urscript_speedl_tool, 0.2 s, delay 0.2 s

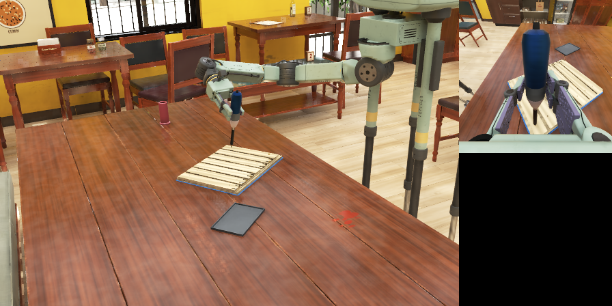R -9 527 1612, 42 46 -78, -88 -1 -47, 37. Base. Camera 690, -2 39 92, 100 5 0

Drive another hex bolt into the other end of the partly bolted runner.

speedl(in_tool([0.006, -0.009, 0.002, -0.01, 0.03, -0.01]), a=5)
rq_move(213)
set_base([0.000, 0.000, 0.00])
